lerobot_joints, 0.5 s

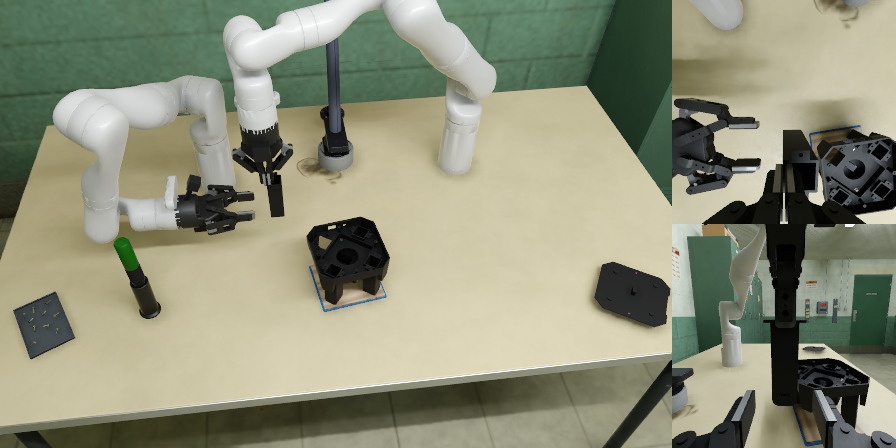R joints -22 62 22 122 125 -105 12, 340 -242 181, -1 100 0, 100 1 0, 53. L joints 49 45 -31 52 22 89 107, 341 -186 270, 0 2 -100, 0 100 2, 2. Camera 1292 -143 1121, -68 7 -73, 12 99 -1
{"right_j1.pos": -21.8, "right_j2.pos": 61.9, "right_j3.pos": 21.8, "right_j4.pos": 121.8, "right_j5.pos": 124.9, "right_j6.pos": -104.6, "right_j7.pos": 12.2, "right_grip.pos": 62, "left_j1.pos": 49.2, "left_j2.pos": 44.8, "left_j3.pos": -31.3, "left_j4.pos": 51.6, "left_j5.pos": 21.7, "left_j6.pos": 89.1, "left_j7.pos": 106.7, "left_grip.pos": 2}

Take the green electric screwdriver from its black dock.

{"right_j1.pos": -15.0, "right_j2.pos": 45.0, "right_j3.pos": 24.8, "right_j4.pos": 115.8, "right_j5.pos": 139.0, "right_j6.pos": -98.3, "right_j7.pos": -0.1, "right_grip.pos": 71, "left_j1.pos": 49.8, "left_j2.pos": 41.1, "left_j3.pos": -21.3, "left_j4.pos": 56.0, "left_j5.pos": 13.9, "left_j6.pos": 86.0, "left_j7.pos": 85.5, "left_grip.pos": 0}
